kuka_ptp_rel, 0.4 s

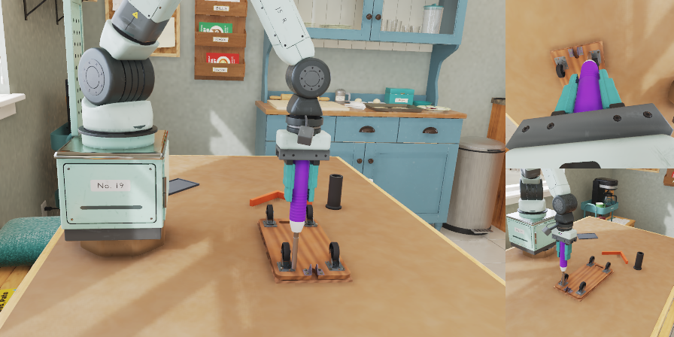R joints 44 33 22 122 -26 29 -91, 361 -205 179, 0 -1 -100, -100 3 0, 32. Camera 144 -1026 453, 14 95 -26, 99 -14 4

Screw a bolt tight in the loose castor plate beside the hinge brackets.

PTP_REL {A1 -0.06, A2 -0.04, A3 0.03, A4 0.01, A5 0.02, A6 0.04, A7 0.08}
GRIP(0.4)
